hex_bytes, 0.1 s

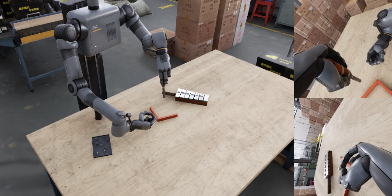R 14 898 1074, 38 -9 92, 83 47 -30, 0, tips 18 41 107, 25 54 109, 6 44 67, -13 42 59. L 81 712 1131, 10 99 -1, -12 2 99, 22, tips 16 -27 123, 25 -65 124, 6 -65 125, -14 -43 56. Base. Camera 991, 0 59 81, 100 1 0

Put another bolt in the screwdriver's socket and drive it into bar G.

800800800800800800FFF8008008008008008008008008008008008008E077882E7DE84C7F6EED800800800800800800800800800800800800800800800
